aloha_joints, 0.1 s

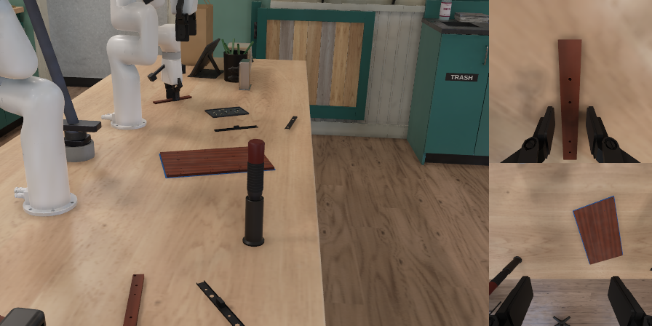R joints 61 -23 -22 110 -8 92 -139, 366 -138 397, 0 0 -100, 0 100 0, 89. L joints -74 4 -2 152 0 24 -34, 144 682 28, 0 0 -100, -69 73 0, 40. Camera 629 -1479 593, -8 93 -37, 100 9 2
[-1.291, 0.077, -0.041, 2.645, 0.008, 0.419, -0.588, 0.45, 1.062, -0.402, -0.377, 1.915, -0.144, 1.602, -2.434, 1.00]

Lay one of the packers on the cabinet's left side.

[-1.291, 0.079, -0.040, 2.648, 0.008, 0.415, -0.587, 0.00, 1.062, -0.402, -0.377, 1.915, -0.144, 1.603, -2.434, 1.00]
